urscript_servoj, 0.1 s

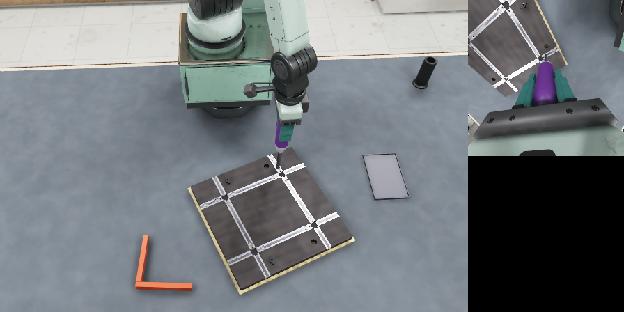R joints -23 24 6 135 -7 21 -57, 293 129 185, 0 0 -100, -100 -4 0, 34. Camera 1001 -31 1071, -58 3 -81, 5 100 0
servoj([-0.4089, 0.4252, 0.1016, 2.3587, -0.1231, 0.3623, -0.9935])
rq_move(162)

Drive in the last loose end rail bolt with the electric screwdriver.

servoj([-0.4103, 0.4333, 0.0996, 2.3605, -0.1246, 0.3512, -0.9916])
rq_move(189)
